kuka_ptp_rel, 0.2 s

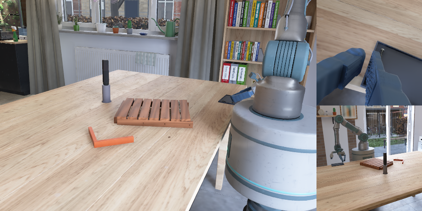R joints 94 45 132 81 58 3, 215 -365 35, 84 4 -54, 5 -100 0, 8. Torso joints 117. Base. Camera 66 942 405, 37 -87 -32, -92 -40 3

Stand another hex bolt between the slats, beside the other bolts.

PTP_REL {A1 0.03, A2 0.17, A3 -0.07, A4 0.04, A5 -0.01, A6 -0.12}
GRIP(9.0)
